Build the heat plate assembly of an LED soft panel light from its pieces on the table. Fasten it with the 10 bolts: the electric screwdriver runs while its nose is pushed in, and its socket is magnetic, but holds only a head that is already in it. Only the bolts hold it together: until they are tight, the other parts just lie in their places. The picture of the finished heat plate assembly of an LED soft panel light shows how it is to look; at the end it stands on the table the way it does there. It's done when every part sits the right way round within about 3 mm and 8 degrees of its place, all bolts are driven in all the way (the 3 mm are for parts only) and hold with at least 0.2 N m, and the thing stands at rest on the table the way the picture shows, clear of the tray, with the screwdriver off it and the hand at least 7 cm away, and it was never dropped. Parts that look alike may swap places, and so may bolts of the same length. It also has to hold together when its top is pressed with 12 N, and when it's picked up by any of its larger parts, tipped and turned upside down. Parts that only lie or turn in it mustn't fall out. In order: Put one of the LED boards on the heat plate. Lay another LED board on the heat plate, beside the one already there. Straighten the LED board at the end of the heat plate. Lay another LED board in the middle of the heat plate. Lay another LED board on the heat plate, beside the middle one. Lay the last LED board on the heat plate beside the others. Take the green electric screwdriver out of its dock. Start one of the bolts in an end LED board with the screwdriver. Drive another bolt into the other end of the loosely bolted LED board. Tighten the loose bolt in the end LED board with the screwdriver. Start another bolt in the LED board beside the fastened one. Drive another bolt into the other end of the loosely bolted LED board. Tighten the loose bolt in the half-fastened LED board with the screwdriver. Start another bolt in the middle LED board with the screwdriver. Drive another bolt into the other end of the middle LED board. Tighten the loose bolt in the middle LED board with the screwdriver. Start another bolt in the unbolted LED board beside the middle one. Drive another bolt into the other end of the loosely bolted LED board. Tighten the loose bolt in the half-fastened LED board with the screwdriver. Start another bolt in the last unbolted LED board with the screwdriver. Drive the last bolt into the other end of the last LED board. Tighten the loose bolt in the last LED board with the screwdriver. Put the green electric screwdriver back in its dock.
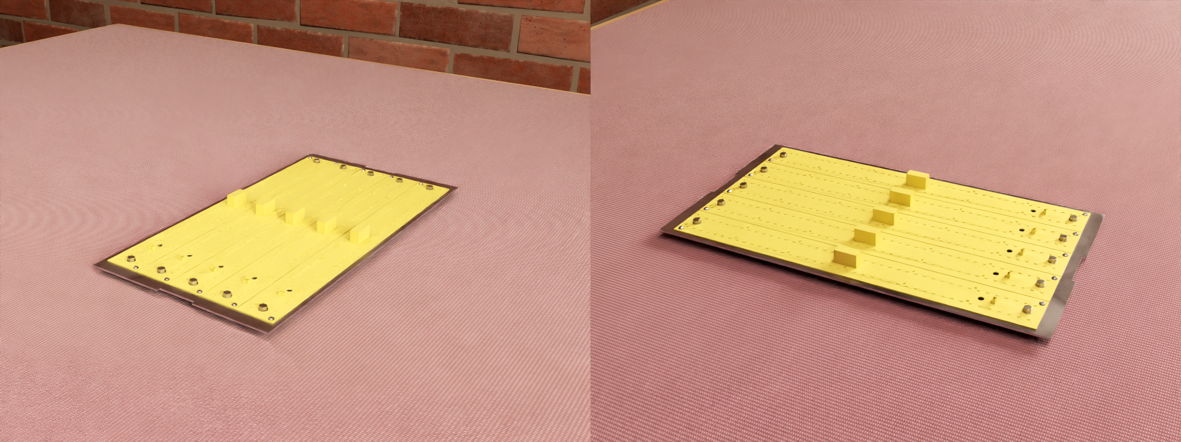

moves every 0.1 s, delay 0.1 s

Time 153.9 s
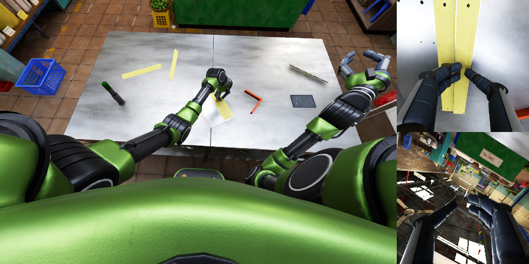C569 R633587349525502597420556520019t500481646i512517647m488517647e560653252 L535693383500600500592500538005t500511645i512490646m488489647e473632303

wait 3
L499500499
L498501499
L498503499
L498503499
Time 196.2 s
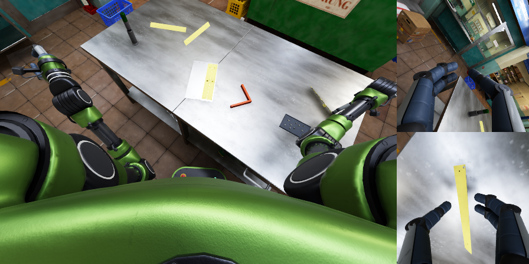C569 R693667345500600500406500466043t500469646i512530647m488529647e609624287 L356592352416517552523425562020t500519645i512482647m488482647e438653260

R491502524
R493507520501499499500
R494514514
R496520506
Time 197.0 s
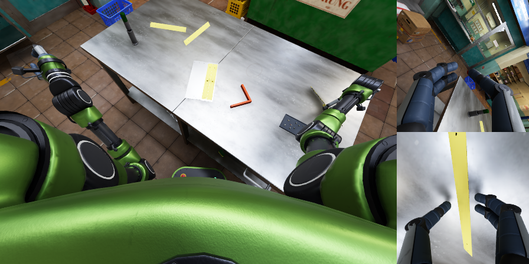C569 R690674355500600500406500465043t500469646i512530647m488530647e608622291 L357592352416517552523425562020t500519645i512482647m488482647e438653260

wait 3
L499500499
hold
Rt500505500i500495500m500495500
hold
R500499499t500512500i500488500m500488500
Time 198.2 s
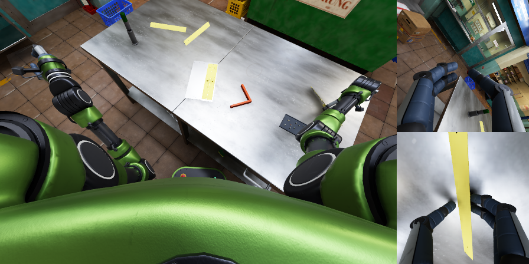C569 R690676355500600501406500465023t500480644i512521646m488520646e609621291 L356592352416517552523425562020t500519645i512482647m488482647e438653260

Rt500521489i500481492m500481492
Rt500510497i500489497m500489497
Rt500507499i500492498m500491498
R500498499t500509497i500490496m500489496
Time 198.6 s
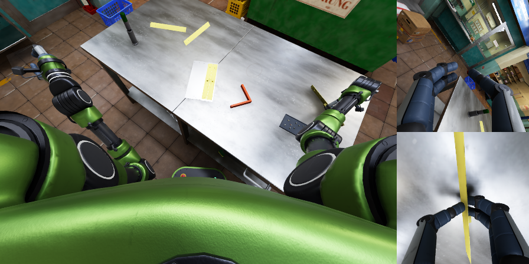C569 R690676355500600501406501465000t500496638i512508642m488508642e609621291 L356592352416517552523425562020t500519645i512482647m488482647e438653260

R500498500t500509497i500490496m500489496
R501496500t500506498i500492497m500492497
R502495501t500502500i500495499m500495498
R502493501t500499501i500498499m500497499
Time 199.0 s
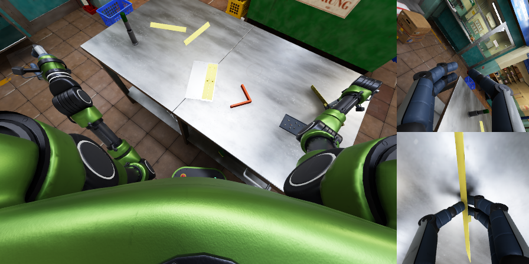C569 R691675355500600501406501465000t500496640i512508644m488508644e609621292 L357592352416517552523425562020t500519645i512482647m488482647e438653260

R502493501t500497502i500499500m500499500
R503493501t500496502i500501500m500501500
R504495500t500496503i500501501m500501501
R505498500t500497502i500502501m500502501
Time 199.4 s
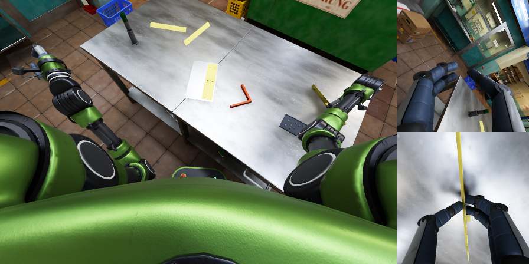C569 R692673356500600501406500465000t500492642i512509644m488509644e610620292 L356592352416517552523425562020t500519645i512482647m488482647e438653260

R505501500t500497501i500502501m500503501
R505503501t500495501i500504501m500504501
R499499499m500504501
Rt500497501
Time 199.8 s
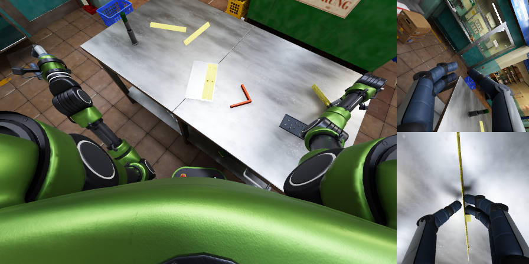C569 R693673356500600501406500465005t500489644i512511645m488511645e611618293 L356592352416517552523425562020t500519645i512482647m488482647e438653260

Ri500501501
hold
hold
hold
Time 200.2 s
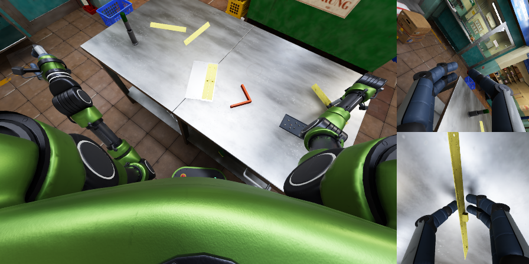C569 R693673356500600501406501465012t500485645i512514647m488514646e611618293 L356592352416517552523425562020t500519645i512482647m488482647e438653260

hold
R500499499
R503501500
R506502501499501500500
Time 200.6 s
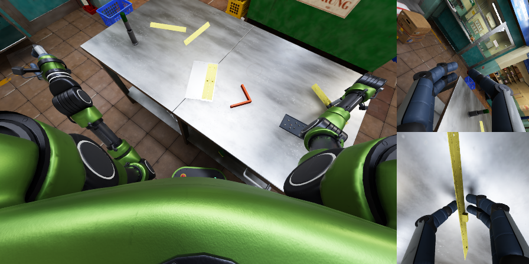C569 R693673356500600501406501465012t500485645i512514647m488514646e611618293 L356592352416517552523425562020t500519645i512482647m488482647e438653260

R507503501
R507502501t500494500i500506500m500506500
R505502501
Rt500495500
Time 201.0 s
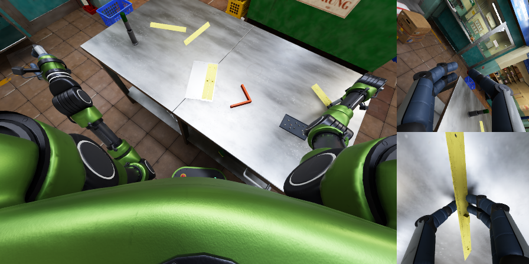C569 R695675357500600499406500466014t500484645i512515647m488515646e613615294 L356592352416517552523425562020t500519645i512482647m488482647e438653260

R501500500t500491500i500509500m500509500
Ri500508500
hold
hold
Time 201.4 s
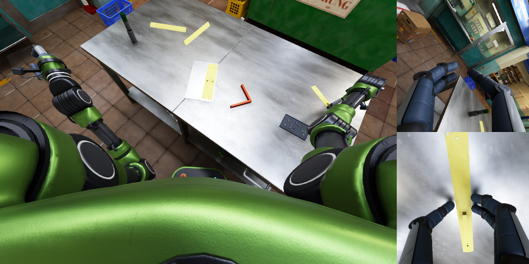C569 R696675357500600500406500466033t500474645i512524647m488525646e614613295 L356592352416517552523425562020t500519645i512482647m488482647e438653260

hold
Rt500494500i500506500m500506500
Ri500506500m500506500
hold
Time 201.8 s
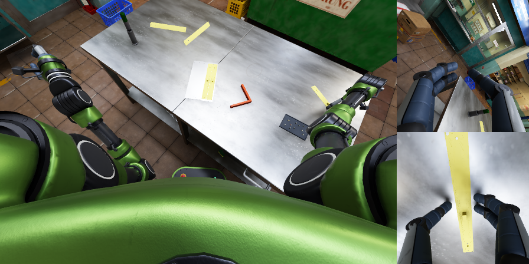C569 R696675357500600500406500466043t500469645i512529647m488529646e614613295 L356592352416517552523425562020t500519645i512482647m488482647e438653260

hold
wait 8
R499494499t500502500i500498500m500499500
R499485499t500510498i500492498m500492499
R500479496t500520494i500484496m500485497
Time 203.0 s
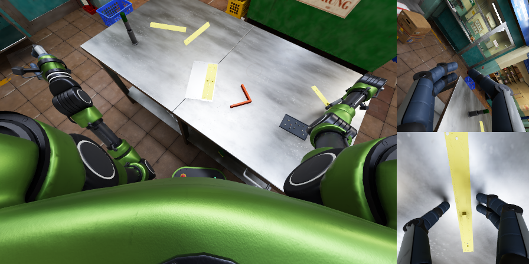C569 R696675357500600500406500466049t500466645i512533647m488532646e614613295 L356592352416517552523425562020t500519645i512482647m488482647e438653260

R502478490t500523492i500481495m500481495
R504482482t500492502i500505501m500505501
R507487477m500511503
R508491475i500512503
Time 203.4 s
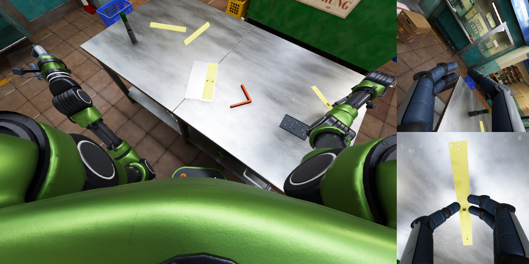C569 R697669354500600500406500466016t500485641i512518644m488518643e614615293 L356592352416517552523425562020t500519645i512482647m488482647e438653260

R508494476
R505496481
hold
hold
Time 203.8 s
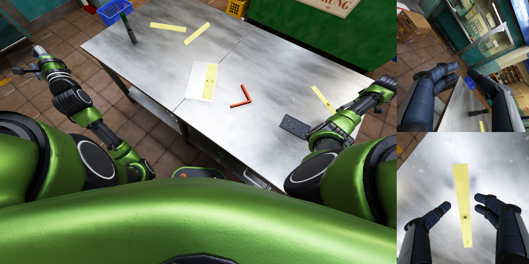C569 R700667347500600500406500466043t500469645i512529646m488530647e614618289 L356592352416517552523425562020t500519645i512482647m488482647e438653260

hold
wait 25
Ri500499500m500499500
R498499504t500509500i500491500m500491500
R495501512t500511500i500488500m500488500
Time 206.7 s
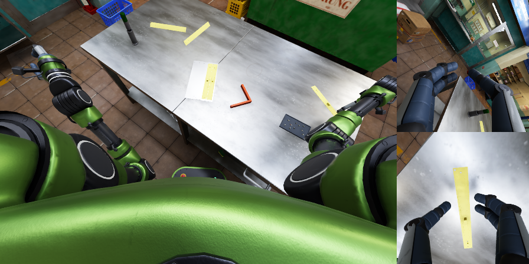C569 R700666346500600500406500466043t500469645i512529646m488530647e614618288 L356592352416517552523425562020t500519645i512482647m488482647e438653260

R492502521t500511500i500488500m500488500
R489504526t500503499i500497499m500497499
R488504528t500514495i500489496m500489496
R487504529501500500500t500525488i500481492m500481492
